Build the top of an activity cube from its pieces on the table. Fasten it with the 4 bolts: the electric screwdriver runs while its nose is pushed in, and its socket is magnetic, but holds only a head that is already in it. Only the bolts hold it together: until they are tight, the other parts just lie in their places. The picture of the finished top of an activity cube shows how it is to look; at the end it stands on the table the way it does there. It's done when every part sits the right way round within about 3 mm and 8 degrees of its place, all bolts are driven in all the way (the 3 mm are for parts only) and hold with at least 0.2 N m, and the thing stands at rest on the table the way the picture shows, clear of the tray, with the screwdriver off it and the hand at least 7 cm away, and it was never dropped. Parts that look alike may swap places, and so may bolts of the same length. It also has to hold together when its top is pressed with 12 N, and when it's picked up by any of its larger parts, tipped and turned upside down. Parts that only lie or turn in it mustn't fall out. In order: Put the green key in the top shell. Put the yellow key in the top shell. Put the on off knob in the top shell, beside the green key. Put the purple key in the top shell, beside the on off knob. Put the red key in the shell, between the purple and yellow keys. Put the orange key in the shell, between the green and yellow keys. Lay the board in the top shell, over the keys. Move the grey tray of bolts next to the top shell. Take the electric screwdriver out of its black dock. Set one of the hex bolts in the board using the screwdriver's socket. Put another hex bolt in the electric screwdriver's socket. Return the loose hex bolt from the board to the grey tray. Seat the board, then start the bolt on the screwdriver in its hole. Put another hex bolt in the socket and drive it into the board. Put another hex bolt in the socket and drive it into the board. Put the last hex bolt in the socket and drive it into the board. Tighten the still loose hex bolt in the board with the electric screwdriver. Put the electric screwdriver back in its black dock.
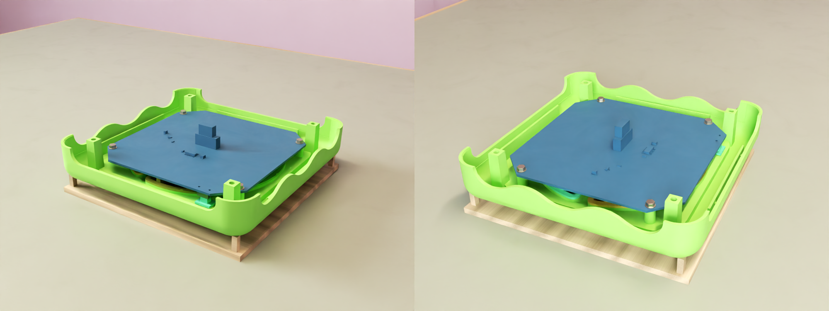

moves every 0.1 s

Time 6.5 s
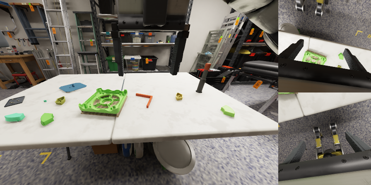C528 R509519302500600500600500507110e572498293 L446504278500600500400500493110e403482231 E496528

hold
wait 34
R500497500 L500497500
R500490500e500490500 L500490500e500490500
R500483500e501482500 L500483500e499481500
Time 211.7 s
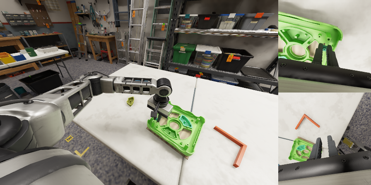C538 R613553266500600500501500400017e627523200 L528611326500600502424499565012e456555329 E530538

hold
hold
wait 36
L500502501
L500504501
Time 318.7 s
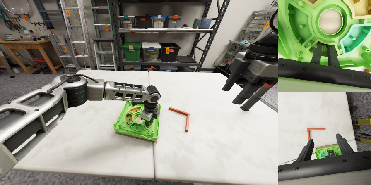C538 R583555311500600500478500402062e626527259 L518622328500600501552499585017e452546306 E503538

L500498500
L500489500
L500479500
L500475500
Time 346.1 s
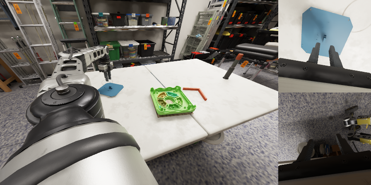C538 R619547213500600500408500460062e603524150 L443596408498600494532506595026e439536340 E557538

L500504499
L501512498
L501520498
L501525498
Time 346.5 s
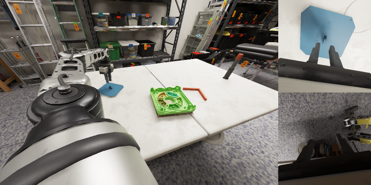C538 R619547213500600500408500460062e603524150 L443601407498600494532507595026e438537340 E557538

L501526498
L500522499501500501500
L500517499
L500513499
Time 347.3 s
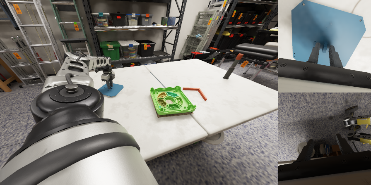C538 R619547213500600500408500460062e603524150 L444614407497600495532506595026e440539340 E557538

L500500500500500500474
hold
hold
hold
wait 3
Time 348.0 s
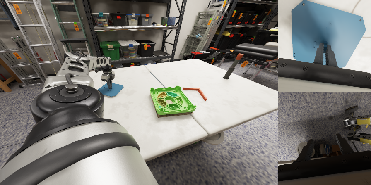C538 R619547213500600500408500460062e603524150 L444614407498600494532506595008e440539341 E557538

hold
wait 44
L500491500
L500479500
L499466500500502499500
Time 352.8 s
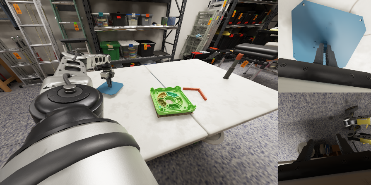C538 R619547213500600499408500460062e603524150 L444608407498600495532506594008e439538340 E557538

L500457500500504499500
L511461495500507499500
L526471490501510499500
L539483486502512500500
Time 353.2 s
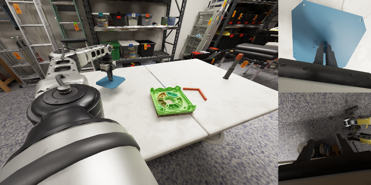C538 R619547213500600499408500460062e603524150 L451592404498600497544504590008e434536337 E557538

L546492483502513500500
L549497482501514499500
L549499482501513498500
L549499482501513499500
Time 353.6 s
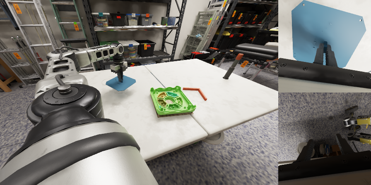C538 R619547213500600499408500460062e603524150 L472591396499600500561501579008e433535336 E557538

L549498482501513499500
L548498482501513499500
L548499483502513499500
L548499483502514499500
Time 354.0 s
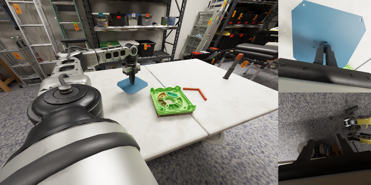C538 R619547213500600499408500460062e603524150 L494591389500600503576499565008e438536339 E557538

L549499483501514499500
L549499482501513499500
L549499482502513499500e527499511
L549498482502513499500
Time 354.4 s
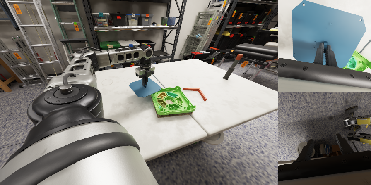C538 R619548213500600500408500460062e603525150 L516591381502600505588496548008e449538345 E557538

L549498482502513499500
L549498483502513499500e534499509
Re500502501 L550497483501513499500
L549497483502513499500e539499506
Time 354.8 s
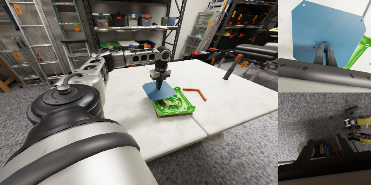C538 R619548213500600500408500460062e603524150 L538590373503600506595495529008e465538349 E557538

L548499483502513499500
L544501485502512499500
L535509487501510499500
L522514492501506499500
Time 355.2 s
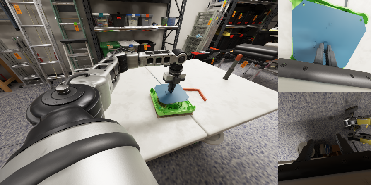C538 R619549213500600500408500460062e603525150 L555593367506600508599493513008e480539349 E557538

L508517497
L501513499
L500506500
hold
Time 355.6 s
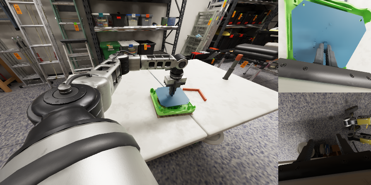C538 R619548213500600500408500460062e603525150 L556598367506599508599493512008e482541349 E557538

hold
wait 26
L500500500
L500506500
L499512500500500501500
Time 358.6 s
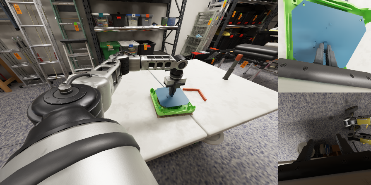C538 R619548213500600500408500460062e603525150 L556599367506599508599493512008e482542349 E557538

L499512500
L500509500
L500506500
L500504500
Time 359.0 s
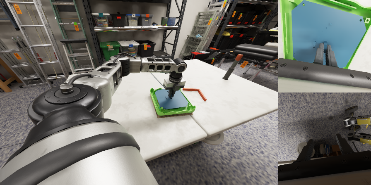C538 R619548213500600500408500460062e603525150 L556603367505600508599494513008e483543349 E557538

hold
hold
hold
L499501499
hold
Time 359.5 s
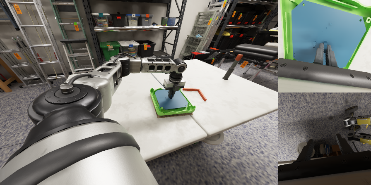C538 R619548213500600500408500460062e603525150 L556603366505600508599494512008e483543349 E557538

hold
L500501500
L499501499
hold
hold
